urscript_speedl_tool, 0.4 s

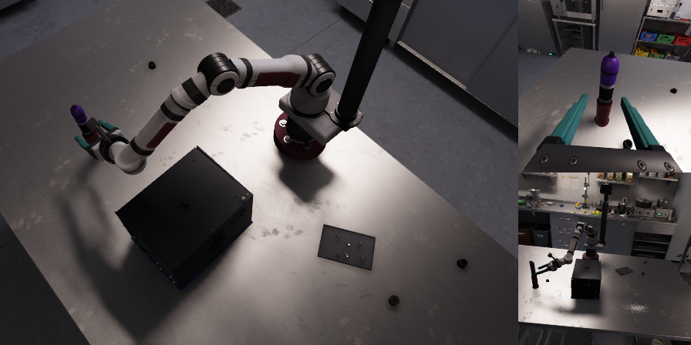R -411 927 623, -63 47 62, 70 -1 72, 62. Camera 1078, 4 88 48, 100 -4 0

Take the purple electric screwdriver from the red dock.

speedl(in_tool([0.027, 0.005, 0.074, 0.00, 0.00, 0.00]), a=5)
rq_move(58)
